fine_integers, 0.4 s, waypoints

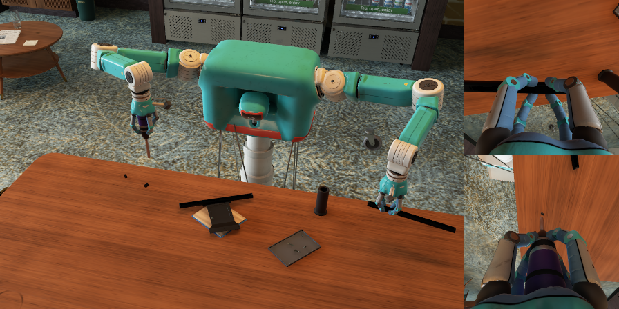R 363 -327 261, -2 0 -100, 78 -62 -2, 22, tips 0 -15 122, 18 0 122, 0 21 122, -18 0 122. L 396 512 138, 0 -1 -100, 60 -80 1, 21, tips 0 17 123, 17 0 122, 0 -18 122, -18 0 123. Base. Camera 1624 339 1156, -78 -22 -58, -28 96 1
36265,-32699,26061,-28183,-13624,233,2246,0,-1527,12206,1824,0,12188,0,2059,12206,-1795,0,12182,39575,51152,13824,29741,9870,-5,2145,0,1672,12276,1733,0,12193,0,-1813,12247,-1833,0,12265,0,0,0

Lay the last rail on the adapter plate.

36098,-32867,26245,-28181,-13631,244,727,0,381,11100,-1974,500,8590,100,-2041,8261,1707,500,9285,39928,50974,13855,29777,9779,-17,649,-100,-429,11076,-570,100,10794,-600,886,10548,1123,100,10374,-51,-61,101
